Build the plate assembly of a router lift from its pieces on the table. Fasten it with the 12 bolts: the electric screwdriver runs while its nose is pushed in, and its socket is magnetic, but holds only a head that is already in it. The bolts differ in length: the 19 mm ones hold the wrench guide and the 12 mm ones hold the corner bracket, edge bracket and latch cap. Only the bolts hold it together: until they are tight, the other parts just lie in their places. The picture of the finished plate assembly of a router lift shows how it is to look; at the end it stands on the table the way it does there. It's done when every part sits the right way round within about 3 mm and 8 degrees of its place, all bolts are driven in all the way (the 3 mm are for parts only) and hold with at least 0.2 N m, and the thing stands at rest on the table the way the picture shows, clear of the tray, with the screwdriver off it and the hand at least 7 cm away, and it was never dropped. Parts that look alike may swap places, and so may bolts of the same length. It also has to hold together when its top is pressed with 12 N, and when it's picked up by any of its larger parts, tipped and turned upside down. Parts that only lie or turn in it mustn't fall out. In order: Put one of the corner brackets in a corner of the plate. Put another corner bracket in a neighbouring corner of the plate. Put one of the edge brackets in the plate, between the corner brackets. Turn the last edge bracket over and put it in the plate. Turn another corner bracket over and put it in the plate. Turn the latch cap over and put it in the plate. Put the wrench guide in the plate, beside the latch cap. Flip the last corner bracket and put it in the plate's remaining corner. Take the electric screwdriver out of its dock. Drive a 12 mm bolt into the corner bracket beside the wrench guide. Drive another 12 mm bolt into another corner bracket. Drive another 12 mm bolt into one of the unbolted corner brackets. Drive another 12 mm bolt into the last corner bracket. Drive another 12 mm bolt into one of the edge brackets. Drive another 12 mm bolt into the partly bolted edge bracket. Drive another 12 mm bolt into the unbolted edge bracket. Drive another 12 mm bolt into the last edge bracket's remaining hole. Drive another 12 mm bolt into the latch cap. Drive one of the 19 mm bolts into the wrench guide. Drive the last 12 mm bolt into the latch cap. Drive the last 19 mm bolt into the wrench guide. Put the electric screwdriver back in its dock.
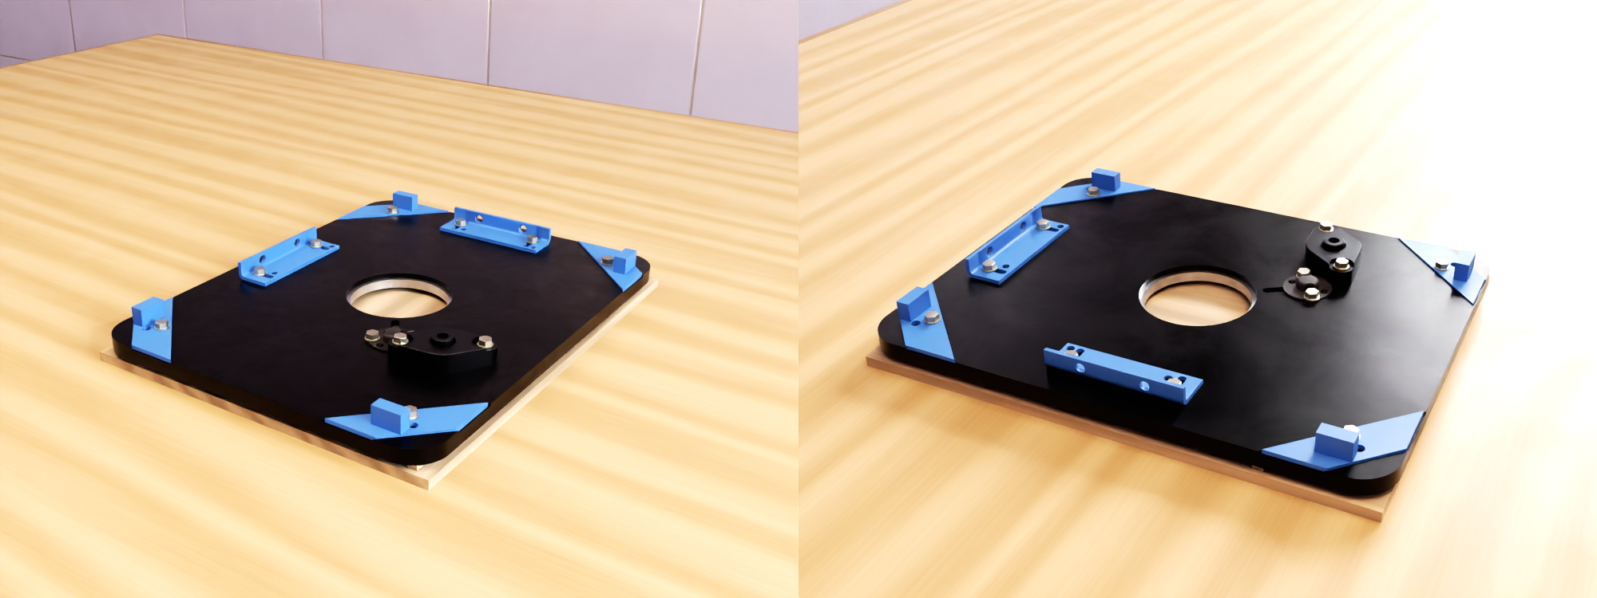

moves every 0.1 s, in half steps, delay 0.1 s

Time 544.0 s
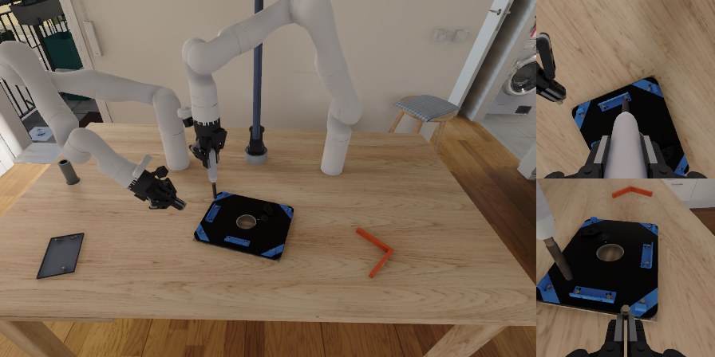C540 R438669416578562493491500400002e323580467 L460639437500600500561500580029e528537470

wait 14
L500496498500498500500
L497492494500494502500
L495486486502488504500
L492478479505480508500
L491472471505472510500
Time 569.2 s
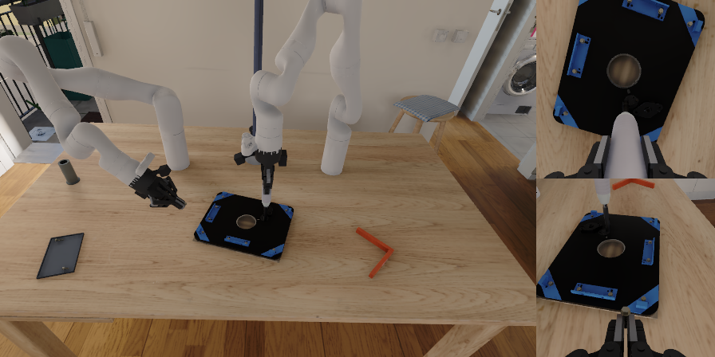C540 R438668417574567494492500400003e326576466 L504651423500600500494500600030e547528473

L500472500
L500454500
L502448500
L502456500
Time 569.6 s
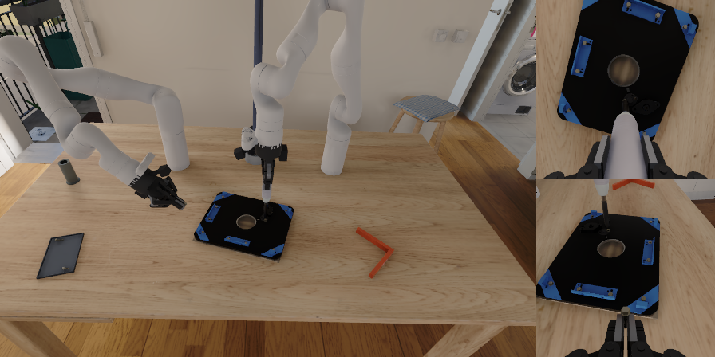C540 R438668417574567494492500400003e326576466 L504646423500600500495500600030e549527475

L502468498
L500482500
hold
L500498500
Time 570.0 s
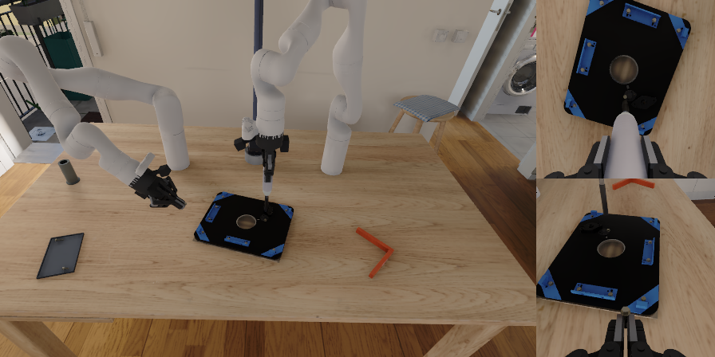C540 R438668417574567494492500400003e326576466 L504639423500600500494500600030e551525477

hold
hold
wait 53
L498496500
L484492498498502504500
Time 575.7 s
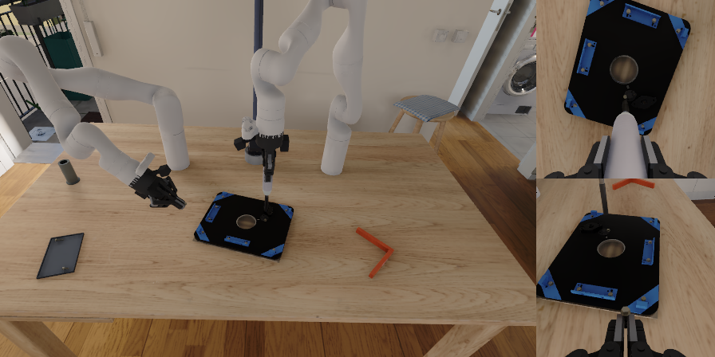C540 R438668417574567494492500400003e326576466 L504639423500600500494500600030e551525477

L465484493499504512500
L442476485500508520500
L424470481501512526500
L408464479499514532500
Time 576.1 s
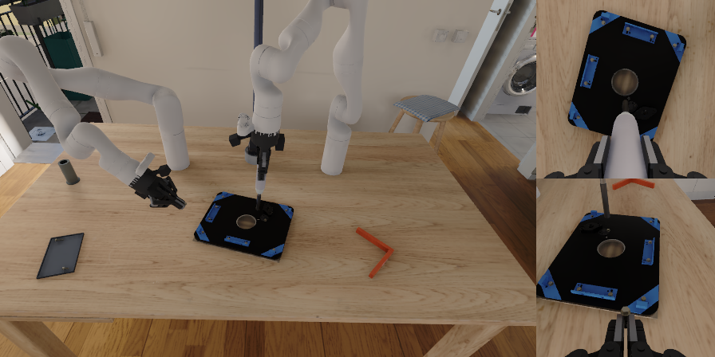C540 R438668417574567494492500400003e326576466 L498636422492600500497500600030e552525476

L402460479499514534500
L398454482499514536500
L396458486499514534500
L410470487499512530500
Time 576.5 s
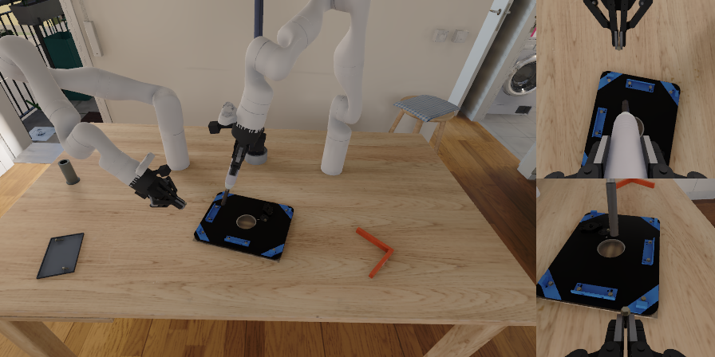C540 R438668417574567494492500400003e326576466 L478628418469595501508501600030e552527472

L428488487500510524500e490512475
L455504490500506516500
L474514497
L488512501
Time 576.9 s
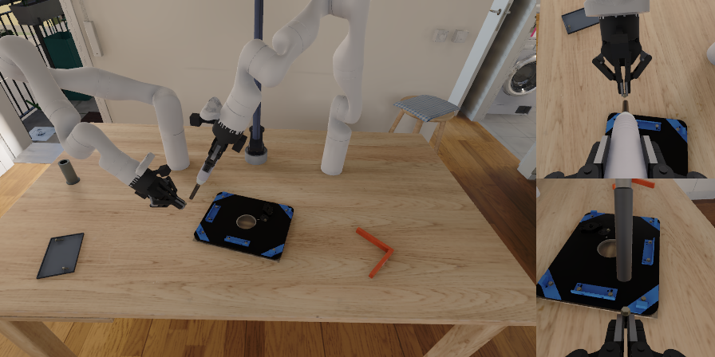C540 R438668417574567494492500400003e326576466 L462625415454589504515503599030e550530466

L494510501
L498504500
L500502500
hold
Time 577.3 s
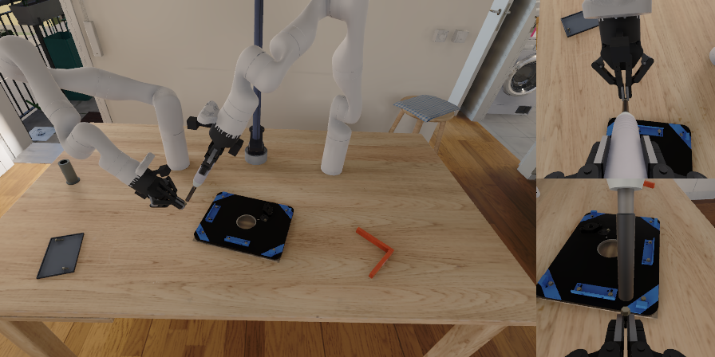C540 R438668417574567494492500400003e326576466 L461627415453588504515504599030e549530465

hold
L500498500500500502500
hold
hold
hold
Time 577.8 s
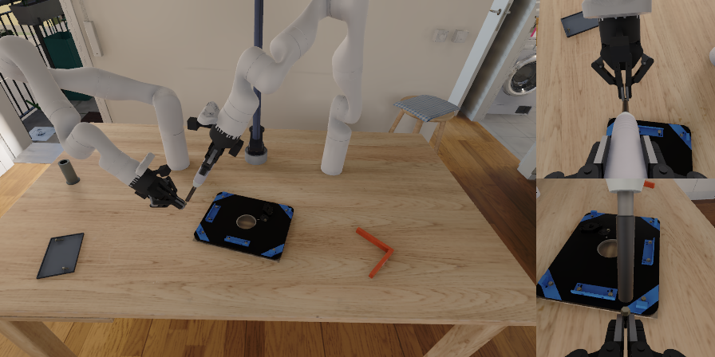C540 R438668417574567494492500400003e326576466 L461628415453588504515504599030e550530465

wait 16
L500500500
L500504500
L498508502
L498510502
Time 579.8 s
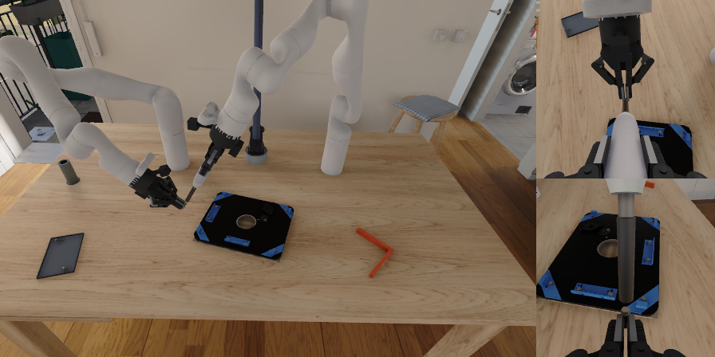C540 R438668417574567494492500400003e326576466 L461629415453588504515504599030e549530465

L496506500
L498504500
L498504500
L498504500
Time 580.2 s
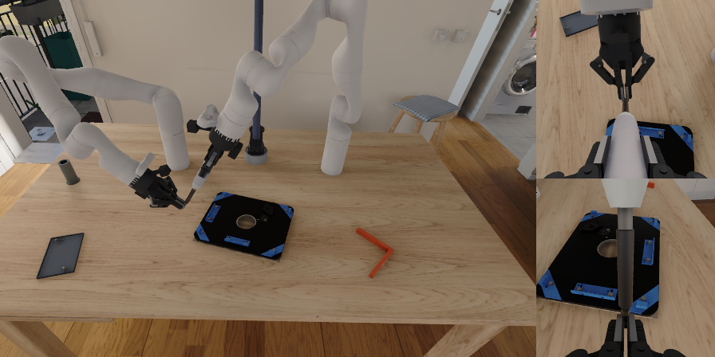C540 R438668417574567494492500400003e326576466 L460630416453588504515504599030e549531464

L498504500
L498502500
L498500500
L498500500
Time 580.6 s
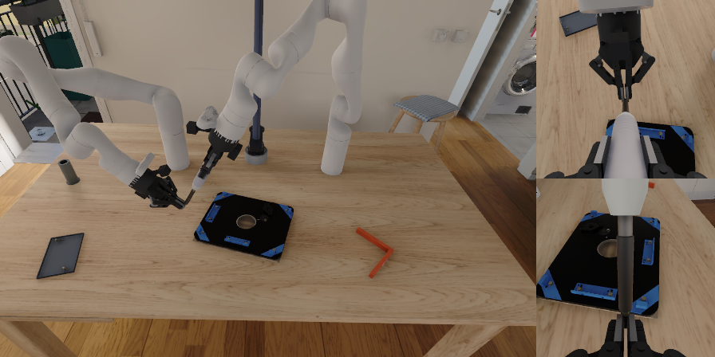C540 R438668417574567494492500400003e326576466 L460631416453588504515504599030e549531464

L496502500
hold
L498502500
R500498500 L500500498
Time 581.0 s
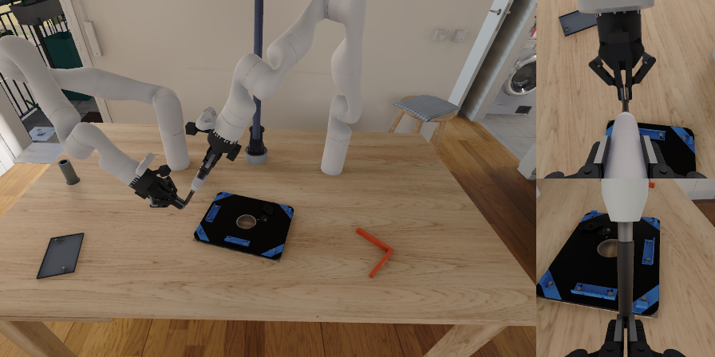C540 R438668417574567494492500400003e326576466 L459631416453588504515504599030e548531464

hold
L500500500
hold
hold
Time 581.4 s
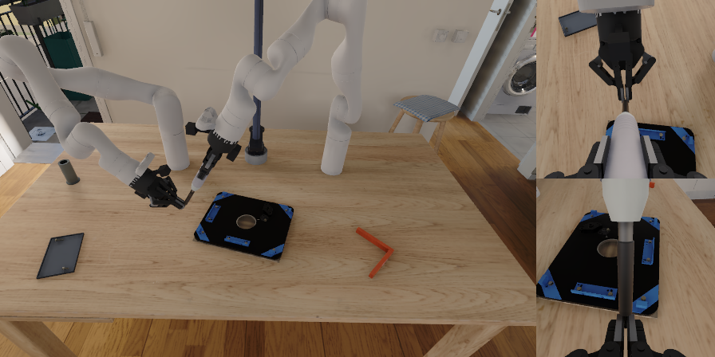C540 R438668417574567494492500400003e326576466 L459631416453588504515504599030e548531463

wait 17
R500500500500500500514
R500500500500500500507
hold
hold
hold
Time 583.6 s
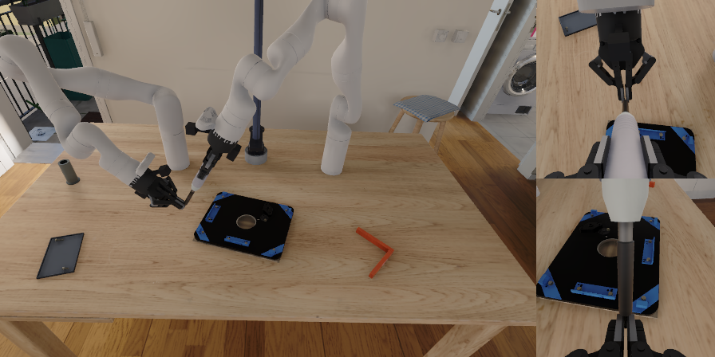C540 R438668417574567494492500400005e326576466 L459631416453588504515504599030e548531464

hold
R494496501 L504492500
R484486504 L512478499500500500500
R470476501502502500500 L530470501499500494500
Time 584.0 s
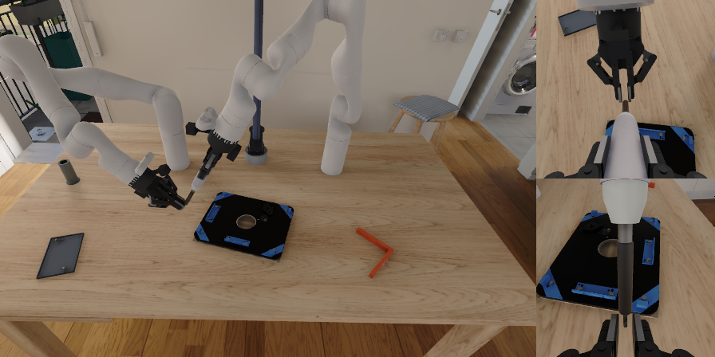C540 R437667417574567494492500400013e326576467 L459631416453588504515504599030e548531464

R451468497508508501500 L561478512498500484500
R443472489517516504500 L589492524498500476500
R454486482523520506500 L601502528497500472500
R466500479527524507500 L605506530497500468500
